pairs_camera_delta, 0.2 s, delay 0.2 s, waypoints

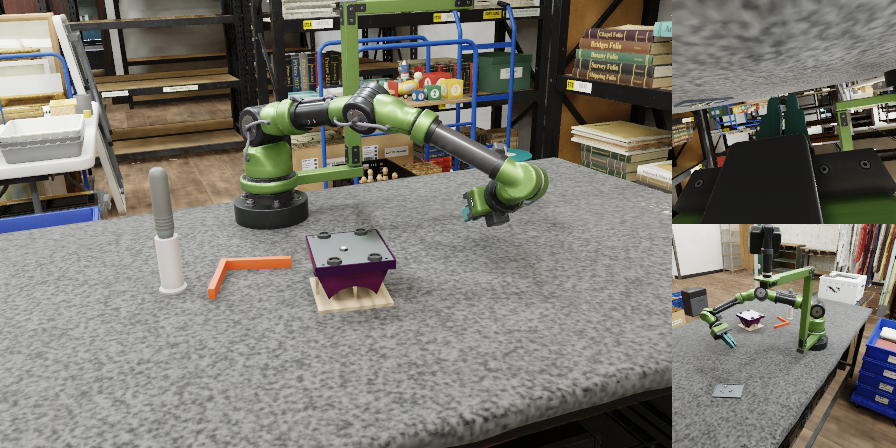R 274 -22 1260, -21 23 95, -96 12 -24, 8. Camera 467, -4 -94 -34

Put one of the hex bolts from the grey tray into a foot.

position x=-64 y=-59 z=-95 rotation rx=-21.7 ry=+10.0 rz=-1.3 grip=-8
